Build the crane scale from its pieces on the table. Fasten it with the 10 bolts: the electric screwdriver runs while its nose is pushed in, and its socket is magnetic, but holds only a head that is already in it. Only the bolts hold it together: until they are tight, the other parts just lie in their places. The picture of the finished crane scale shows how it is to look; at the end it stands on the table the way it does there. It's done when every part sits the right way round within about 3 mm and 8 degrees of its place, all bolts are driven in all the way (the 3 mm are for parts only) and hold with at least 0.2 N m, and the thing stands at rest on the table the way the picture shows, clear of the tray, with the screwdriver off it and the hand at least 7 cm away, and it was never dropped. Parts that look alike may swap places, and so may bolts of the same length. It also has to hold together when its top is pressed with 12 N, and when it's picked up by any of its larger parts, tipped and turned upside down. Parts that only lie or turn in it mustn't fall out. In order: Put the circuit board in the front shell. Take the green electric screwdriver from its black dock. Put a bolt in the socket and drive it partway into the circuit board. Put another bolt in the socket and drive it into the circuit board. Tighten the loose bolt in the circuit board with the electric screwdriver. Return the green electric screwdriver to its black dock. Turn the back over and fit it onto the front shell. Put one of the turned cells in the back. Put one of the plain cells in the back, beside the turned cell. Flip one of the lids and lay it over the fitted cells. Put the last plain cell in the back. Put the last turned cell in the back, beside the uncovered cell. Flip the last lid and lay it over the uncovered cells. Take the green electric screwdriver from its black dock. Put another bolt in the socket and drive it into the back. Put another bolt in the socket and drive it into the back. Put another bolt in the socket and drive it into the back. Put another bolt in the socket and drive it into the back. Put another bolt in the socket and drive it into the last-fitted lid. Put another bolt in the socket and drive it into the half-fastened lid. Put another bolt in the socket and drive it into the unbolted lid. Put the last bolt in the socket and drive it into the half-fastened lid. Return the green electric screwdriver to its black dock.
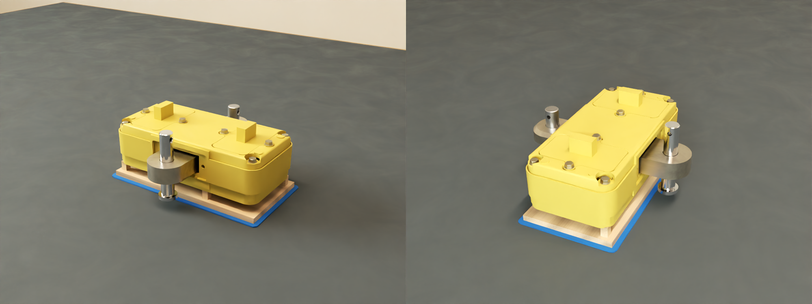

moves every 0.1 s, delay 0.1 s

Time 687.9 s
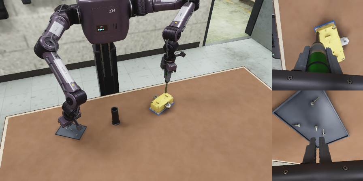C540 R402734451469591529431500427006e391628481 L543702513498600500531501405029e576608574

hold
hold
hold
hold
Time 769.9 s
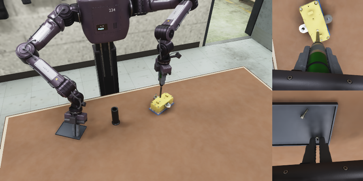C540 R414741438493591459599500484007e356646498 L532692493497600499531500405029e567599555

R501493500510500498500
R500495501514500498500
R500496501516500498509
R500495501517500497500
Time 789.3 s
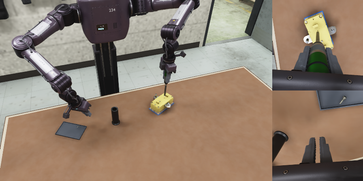C540 R427728462531592524412518544008e357634493 L540695500497600499531500405029e572602564

R471508484512530506503
R481511490507520504503
R493513497502508502503
R499509500500502500503
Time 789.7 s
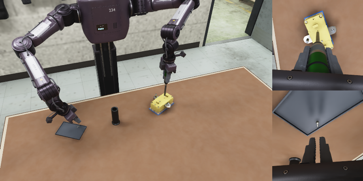C540 R415733455534590526438500578008e356636494 L539694500497600499531500405029e572602564

R500503501500500500497
hold
hold
hold
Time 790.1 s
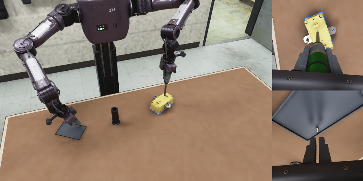C540 R415735455534590526439500579005e357637494 L540694500497600499531500405029e572602564

hold
hold
hold
hold
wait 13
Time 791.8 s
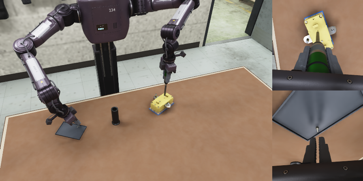C540 R415735455534590526439500579005e357637494 L540694500497600499531500405029e572602564

hold
hold
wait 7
L500502501
L501506502
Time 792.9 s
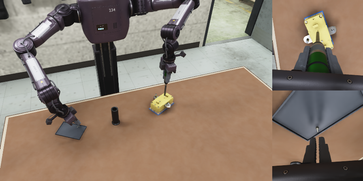C540 R415735455534590526439500579005e357637494 L540695500497600499531500405029e572602564

L501505502
hold
L499499501
hold
hold
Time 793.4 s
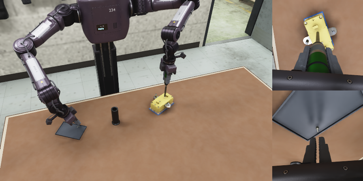C540 R415735455534590526439500579005e357637494 L540697500497600499531500405029e572603564

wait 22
L500499501
L500501501
L500502501
L500503501
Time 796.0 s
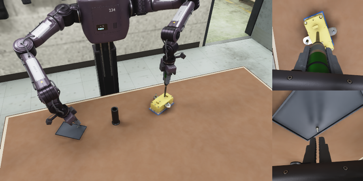C540 R415735455534590526439500579005e357637494 L540697500497600499531500405029e572603564

L501502501
L501502501
L500502501
L500502501
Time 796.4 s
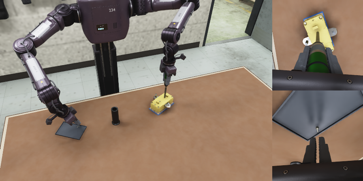C540 R415735455534590526439500579005e357637494 L540699500497600499531501405029e572603563

L500504501
hold
hold
hold
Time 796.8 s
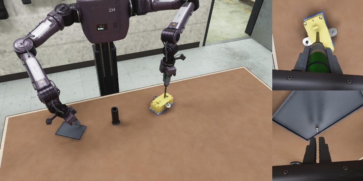C540 R415735455534590526439500579005e357637494 L540699500497600500531500405029e572604563

hold
L500503502
hold
hold
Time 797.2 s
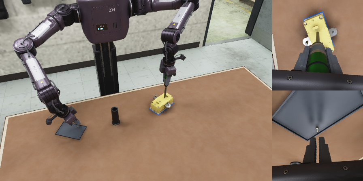C540 R415735455534590526439500579005e357637494 L540699500497600499531500405029e572604563

hold
L501503501
hold
hold
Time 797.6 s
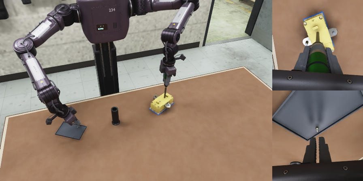C540 R415735455534590526439500579005e357637494 L540700500497600500531501405029e572604563

hold
hold
L500503501
hold
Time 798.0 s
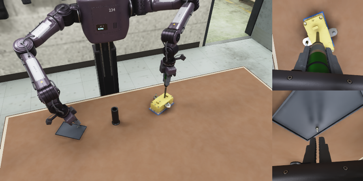C540 R415735455534590526439500579005e357637494 L540700500497600500531501405029e572604563

hold
hold
hold
L501503502
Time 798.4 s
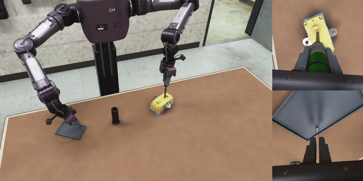C540 R415735455534590526439500579005e357637494 L540700500497600500531501405029e572604563

hold
hold
L500503501
hold
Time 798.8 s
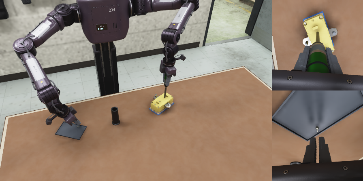C540 R415735455534590526439500579005e357637494 L540700500497600499531500405029e572604563

hold
hold
hold
L501503502
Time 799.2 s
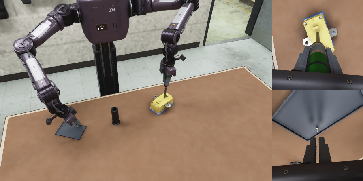C540 R415735455534590526439500579005e357637494 L540700500497600500531501405029e572604563

hold
L500504501
hold
hold
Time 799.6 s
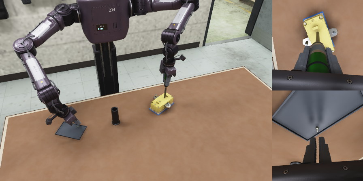C540 R415735455534590526439500579005e357637494 L540700500497600500531500405029e572604563

hold
hold
L501503502
hold
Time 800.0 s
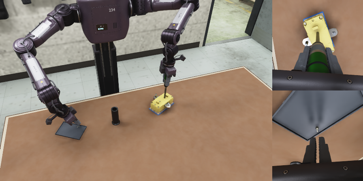C540 R415735455534590526439500579005e357637494 L540700500497600500531501405029e572604563

hold
hold
hold
hold
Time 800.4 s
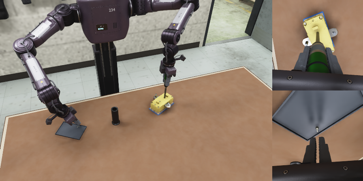C540 R415735455534590526439500579005e357637494 L540700500497600499531500405029e572604563

L500503501
L500504501
hold
hold
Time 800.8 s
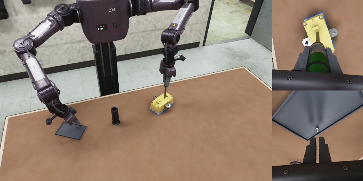C540 R415735455534590526439500579005e357637494 L540701500497600500531501405029e572604563

hold
hold
hold
hold
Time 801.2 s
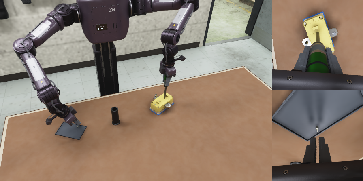C540 R415735455534590526439500579005e357637494 L540701500497600500531501405029e572604563

hold
L501504502
hold
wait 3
L500504502
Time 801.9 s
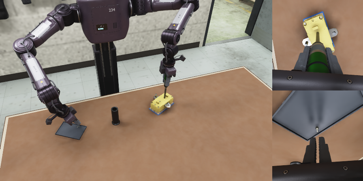C540 R415735455534590526439500579005e357637494 L540701500497600499531500405029e572605563

hold
hold
hold
L501504502
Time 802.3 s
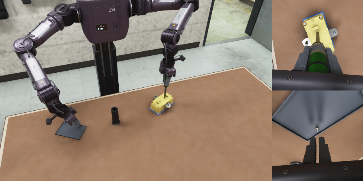C540 R415735455534590526439500579005e357637494 L540701500497600499531500405029e572605563

hold
hold
hold
hold
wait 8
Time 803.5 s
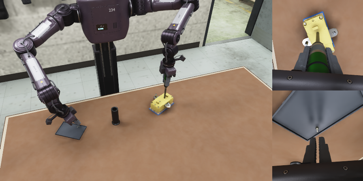C540 R415735455534590526439500579005e357637494 L540701500497600499531500405029e572605563

hold
hold
hold
hold
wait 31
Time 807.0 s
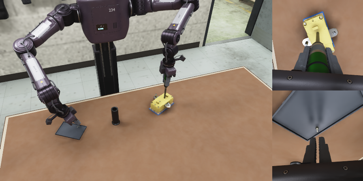C540 R415735455534590526439500579005e357637494 L540701500497600499531500405029e572605563

hold
R500500501
R500503501 L501500502
R500505502 L501496502
R500505502500501500500 L501494502
R500505501 L500490502
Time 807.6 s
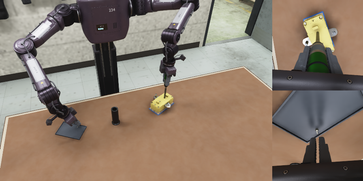C540 R415737455534590526439500579005e358638494 L540700500497600499531500405029e572604563

R500506502499501500500 L500482502
R499507503 L499481502
R498507502 L499484501
R499505500 L500488501
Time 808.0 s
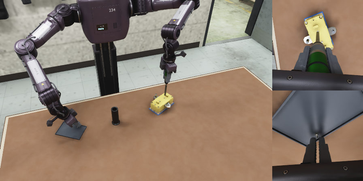C540 R415740455534591525440500580005e358639494 L540694501497600499531500405029e572603565

R499503497
R497500496 L500498501
R496499496
R496499496
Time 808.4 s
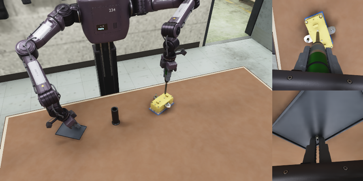C540 R414741454534591525440500580005e359640494 L540692500497600499531500405029e572602565

R497499496
R497498496
R498494498499500502500
R500492501497501505500
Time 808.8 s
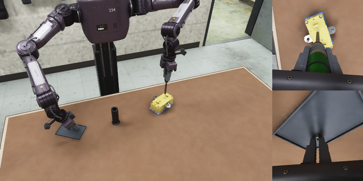C540 R413741452534591525440500580005e360640493 L540692500497600499531500405029e572602565

R501493503493500509500e495491499
R501495503491500513503 Le497497496
R500495501489500514500
R499495501490500513500
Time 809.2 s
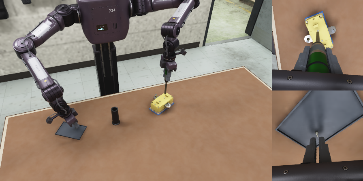C540 R413738452519597515440500580005e358636493 L540692501497600499531500405029e572601565

R499496500492500510500
R500497500495500507500
hold
hold
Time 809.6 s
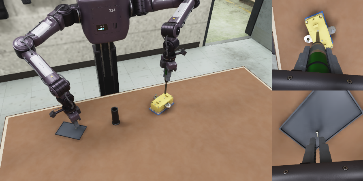C540 R413737452506600505440500580006e358635492 L540692500497600499531500405029e572601565

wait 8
R500499501
hold
hold
hold
hold
R500500501
R500504501499498500500
R500508502499497501500
